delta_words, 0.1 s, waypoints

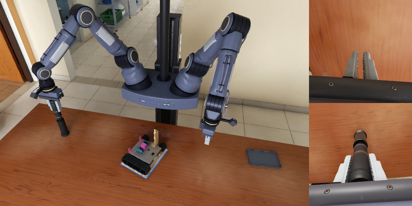R -519 729 878, 0 100 1, -97 0 24, 32. L 235 782 695, 0 100 1, -40 0 -92, 9. Base. Camera 915, -1 62 78, 100 1 0

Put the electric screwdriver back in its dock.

R down 5 away 1 tipaway 0 close 32 L right 0 tipaway 0 open 1 B500500500
